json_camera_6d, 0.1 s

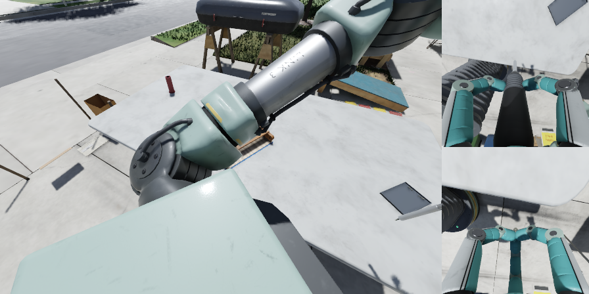R 653 496 312, 0 64 77, 67 57 -48, 0, tips 0 -7 133, 7 4 133, -6 4 131. L 446 84 252, 0 64 76, 98 -15 13, 28, tips 0 21 132, 19 -14 133, -18 -10 132. Base. Head 64 50. Camera 1353, -1 -64 -77
{"right": {"position": [0.653, 0.496, 0.312], "rotation": [0.742, -0.517, 0.427, 0.670, 0.569, -0.476], "gripper": 0.000, "thumb": [0.000, -0.007, 0.133], "index": [0.007, 0.004, 0.133], "middle": [-0.006, 0.004, 0.131]}, "left": {"position": [0.446, 0.084, 0.252], "rotation": [-0.198, -0.749, 0.632, 0.980, -0.151, 0.128], "gripper": 0.028, "thumb": [0.000, 0.021, 0.132], "index": [0.019, -0.014, 0.133], "middle": [-0.018, -0.010, 0.132]}, "base": [0.000, 0.000, 0.000], "head": [1.117, 0.880]}

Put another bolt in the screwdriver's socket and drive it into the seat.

{"right": {"position": [0.647, 0.478, 0.306], "rotation": [0.733, -0.542, 0.411, 0.680, 0.587, -0.439], "gripper": 0.000, "thumb": [0.000, -0.002, 0.130], "index": [0.002, -0.001, 0.129], "middle": [-0.003, 0.002, 0.129]}, "left": {"position": [0.432, 0.068, 0.272], "rotation": [-0.142, -0.774, 0.617, 0.990, -0.110, 0.090], "gripper": 0.013, "thumb": [0.001, 0.005, 0.121], "index": [-0.001, 0.002, 0.116], "middle": [-0.002, -0.001, 0.121]}, "base": [0.000, 0.000, 0.000], "head": [1.115, 0.880]}
